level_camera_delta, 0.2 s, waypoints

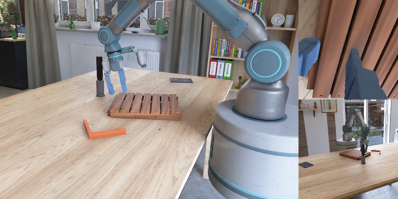R -108 323 1085, 23 97 -2, 97 -23 -4, 42. Base. Camera 405, 1 32 95, 100 -3 0

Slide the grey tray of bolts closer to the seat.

R501500503500500500500 B500466501
